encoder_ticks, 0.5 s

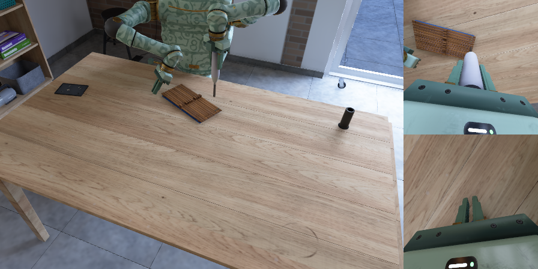R joints 111 19 -116 119 111 -119 20, 464 -144 55, 32 -45 -84, -84 -54 -3, 9. L joints 141 33 -112 95 153 -106 51, 525 165 272, 0 0 -100, 61 79 0, 36. Torso joints 206. Base. Camera 1688 298 948, -72 -12 -68, -17 99 1
3315,2260,734,3398,3314,689,2275,9,3648,2423,779,3128,3790,840,2632,36,206,0,0,2048

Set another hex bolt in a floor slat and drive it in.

3330,2400,722,3397,3369,728,2342,10,3657,2419,769,3121,3798,843,2662,26,207,0,0,2048
